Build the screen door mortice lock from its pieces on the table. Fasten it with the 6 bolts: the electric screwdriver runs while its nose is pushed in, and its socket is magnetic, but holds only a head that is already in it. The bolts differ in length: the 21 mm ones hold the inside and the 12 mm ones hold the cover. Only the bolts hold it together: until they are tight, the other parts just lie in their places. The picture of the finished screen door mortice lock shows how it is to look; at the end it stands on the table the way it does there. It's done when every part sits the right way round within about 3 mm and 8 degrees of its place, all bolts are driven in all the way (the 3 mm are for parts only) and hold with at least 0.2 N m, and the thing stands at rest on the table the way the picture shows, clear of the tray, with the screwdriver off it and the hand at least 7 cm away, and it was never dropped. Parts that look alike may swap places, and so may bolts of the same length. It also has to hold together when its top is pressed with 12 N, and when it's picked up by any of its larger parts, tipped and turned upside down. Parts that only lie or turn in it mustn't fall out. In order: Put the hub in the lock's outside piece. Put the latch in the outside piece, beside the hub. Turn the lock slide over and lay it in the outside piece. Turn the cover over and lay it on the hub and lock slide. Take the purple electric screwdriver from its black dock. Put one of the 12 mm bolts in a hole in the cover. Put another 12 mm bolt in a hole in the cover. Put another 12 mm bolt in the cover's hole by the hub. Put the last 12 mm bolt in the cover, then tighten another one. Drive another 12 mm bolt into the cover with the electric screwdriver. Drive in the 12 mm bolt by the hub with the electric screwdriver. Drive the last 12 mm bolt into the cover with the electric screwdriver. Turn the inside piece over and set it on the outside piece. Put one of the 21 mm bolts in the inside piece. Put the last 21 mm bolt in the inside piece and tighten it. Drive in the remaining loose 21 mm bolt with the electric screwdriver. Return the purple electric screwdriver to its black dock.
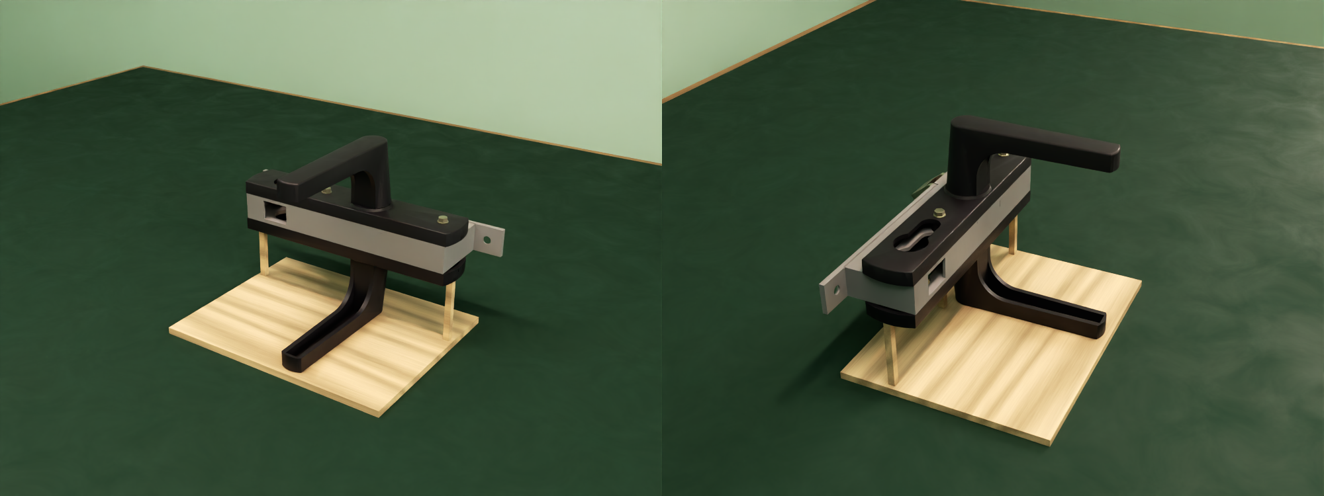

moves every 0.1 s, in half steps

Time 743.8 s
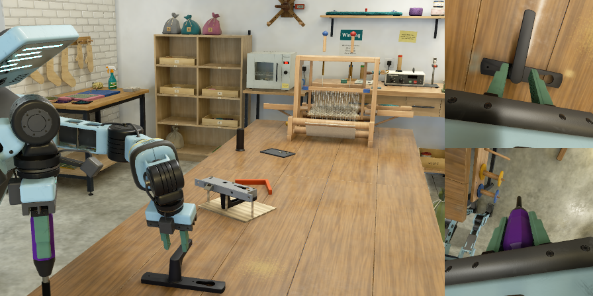C514 R430596442500600500528500404034e364574420 L474642542507594534597501477036e435586591

L501546509
L501534509
L501524509
L501514506
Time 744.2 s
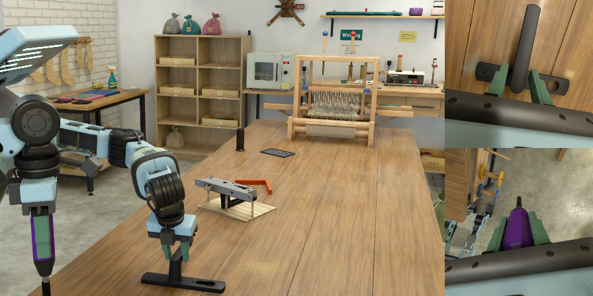C514 R430596442500600500528500404034e364574420 L475649543507594534597501477036e435590593

L502508503500498500500
hold
hold
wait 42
L499500498
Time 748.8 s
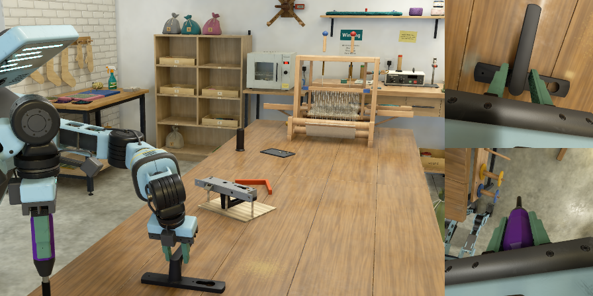C514 R430596442500600500528500404034e364574420 L475650544507594534597501477036e435591593

L499502498502500499464
hold
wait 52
L500496500
L500490500
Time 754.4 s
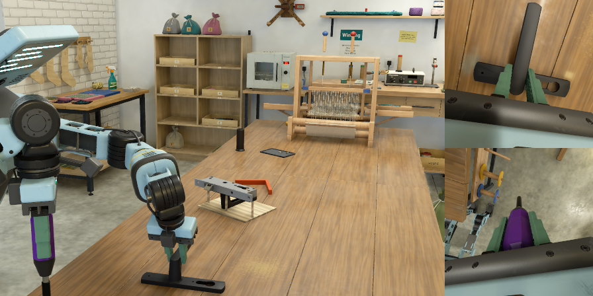C514 R430596442500600500528500404034e364574420 L475650543508594535597500477024e435591592

L499478503
L501464506500502500500
L503450517
L509448534499504498500
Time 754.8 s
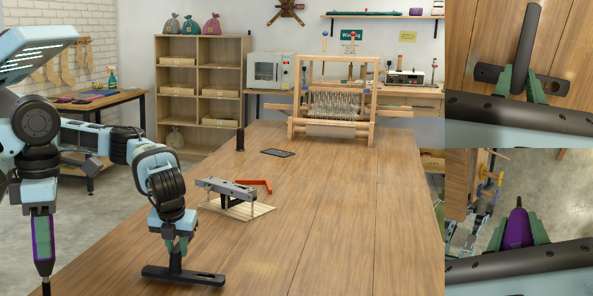C514 R431596442500600500528500404034e364574420 L475644545508593535597501476024e436588595

L512456556499508498500
R498498501 L516464577500510500500
L518470589500510500500e509468590
L521474597500510500500
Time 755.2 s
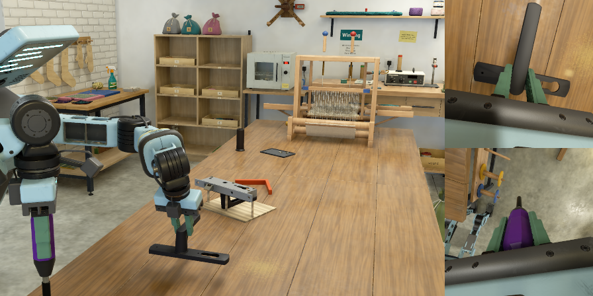C514 R430596442500600500528500404034e364574420 L479637560511594534595500470024e439583611

L520476600500512500500e498474594
L518478601500512500500
L518476601500512500500
L519476598500512500500
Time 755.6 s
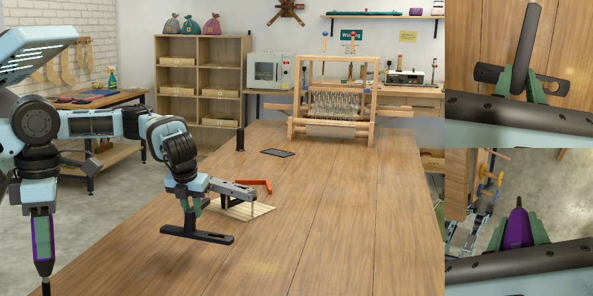C514 R430596442500600500528500404034e364574420 L483633582513594532592500461024e437579631

L521476597500512500500
L522476599500512500500
L523474601500512500500e471484573
L523476601500512500500
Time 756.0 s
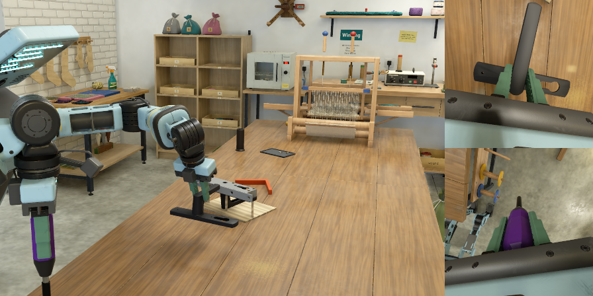C514 R430596442500600500528500404034e364574420 L488629604516594531588501452024e432576648

L520478600500512500500
L520478600499512498500
L520476600499512498500
L518476601500512500500
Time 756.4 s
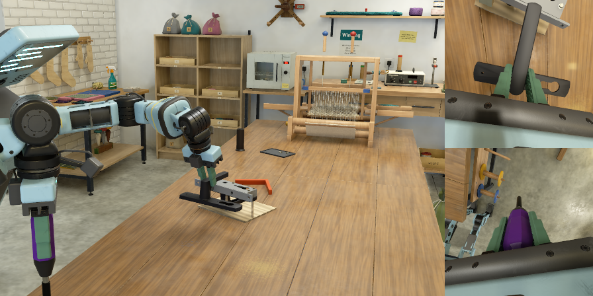C514 R430596442500600500528500404034e364574420 L493625626519594529583500444024e425576661

L520476600500512500500e467490543
L520476600500512500500
L520476593499510498500
L514482582500508500500
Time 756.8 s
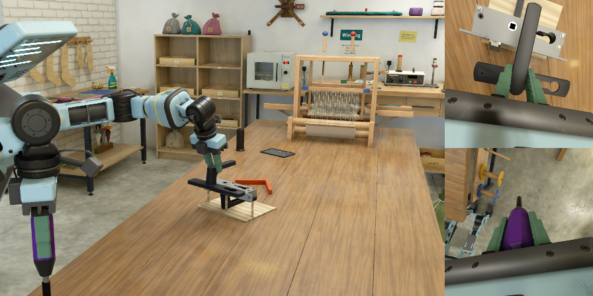C514 R430596442500600500528500404034e364573420 L497621647521594526578500437024e418574670

L514480562502508499500
L507484540502506499500
L504488523
L502492511
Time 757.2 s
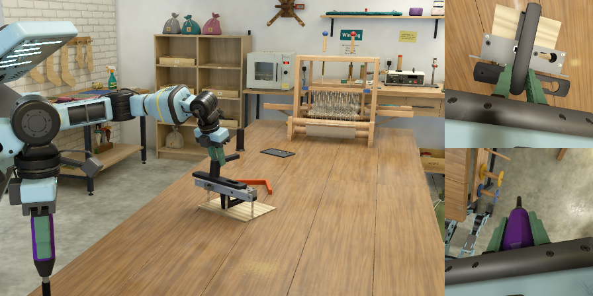C514 R430596442500600500528500404034e364573420 L500619657522594526575501434024e416574672

L499494503
hold
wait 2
L500496500498502501500
hold
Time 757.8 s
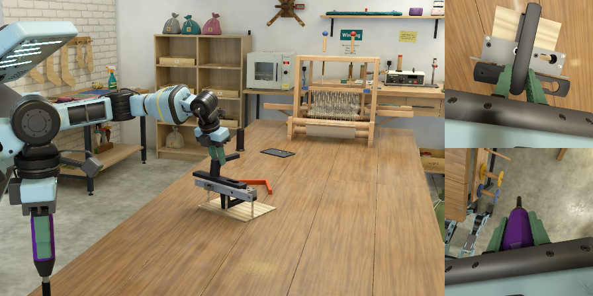C514 R430596442500600500528500404034e364573420 L500619658522594526575501433024e416574672

L499494498499500498500
hold
L497494499
hold
hold
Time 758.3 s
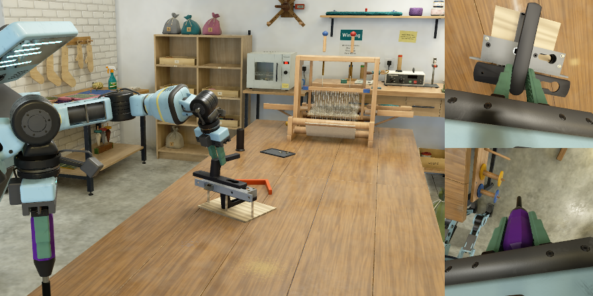C514 R430596442500600500528500404034e364573420 L500619658523594525575500433024e416574673

hold
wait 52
L503496505
L507498512
L515500521
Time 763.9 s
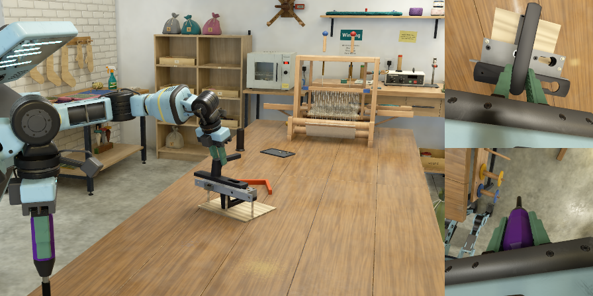C514 R430596442500600500528500404034e364573420 L501620660522594525575500433024e416574672

L522500529500500500500
L526504536
L525506538498498501500
L520508534
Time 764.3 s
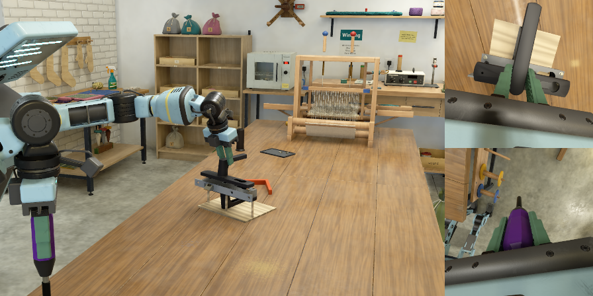C514 R430596442500600500528500404034e364573420 L507622667521595525575500434024e419575669

L516506523500500500500
L510504513
L505502504
hold
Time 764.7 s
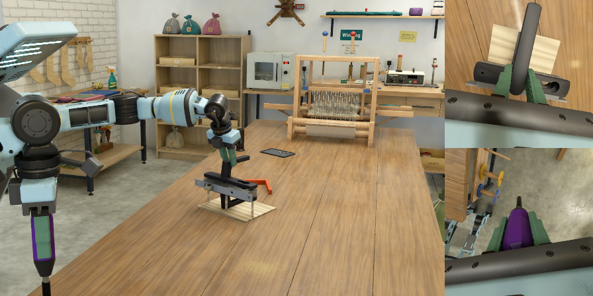C514 R430596442500600500528500404034e364573420 L509624670521594525575500434024e421576667

L498496501
hold
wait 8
L497496499
L497500499
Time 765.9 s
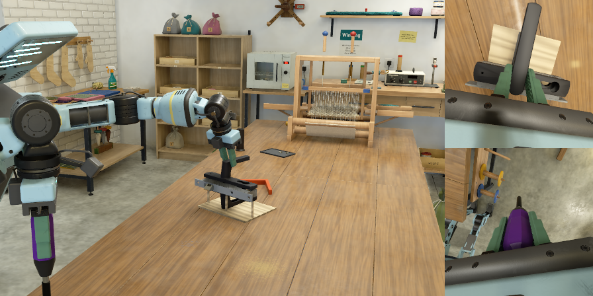C514 R430596442500600500528500404034e364573420 L509624670521594525575500434024e421576667

L499502498
L499502498
L499502498
L498502501
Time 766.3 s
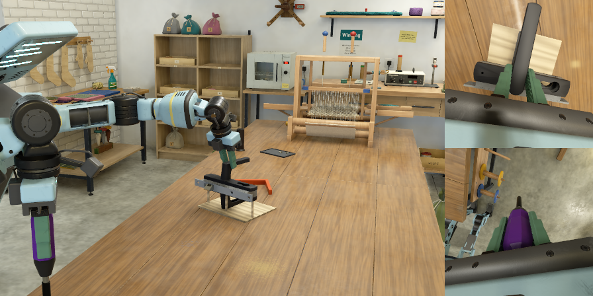C514 R430596442500600500528500404034e364573420 L509625670522594525575500434024e421577667

L497494499
hold
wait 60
L500496500
hold
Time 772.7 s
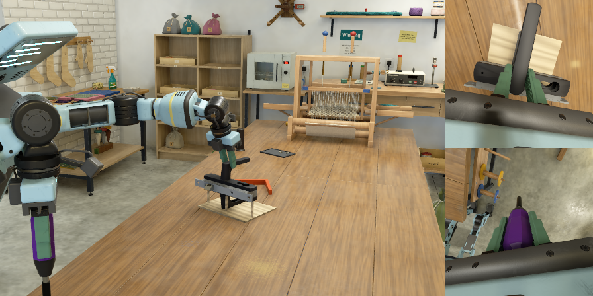C514 R430596442500600500528500404034e364573420 L509625670522594525575500434024e421577667

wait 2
L497496499
L497496499501502502500
hold
L496496498
